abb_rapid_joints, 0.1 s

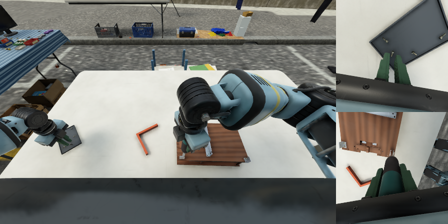R joints 97 24 -79 127 -95 103 -10, 322 -63 231, 1 -2 -100, -93 -37 0, 33. L joints 55 73 -56 90 75 -72 -83, 413 514 39, -1 0 -100, 99 -15 -1, 11. Torso joints 463. Base. Camera 153 0 614, 62 0 -78, 0 -100 0
T_ROB_R: MoveAbsJ [97.2,23.7,-78.9,127.4,-95.3,103.0,-9.8], vmax, fine, tool0;
T_ROB_R: g_MoveTo 32.6;
T_ROB_L: MoveAbsJ [54.9,72.8,-55.9,90.5,75.0,-72.3,-83.2], vmax, fine, tool0;
T_ROB_L: g_MoveTo 11.3;
Set_torso [462.8];
Set_base [0.0,0.0,0.0];

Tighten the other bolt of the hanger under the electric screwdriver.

T_ROB_R: MoveAbsJ [97.3,23.7,-78.5,127.2,-94.6,103.0,-9.8], vmax, fine, tool0;
T_ROB_R: g_MoveTo 0.0;
T_ROB_L: MoveAbsJ [55.0,72.8,-55.9,90.6,75.0,-72.3,-83.2], vmax, fine, tool0;
Set_base [-0.1,0.2,0.0];
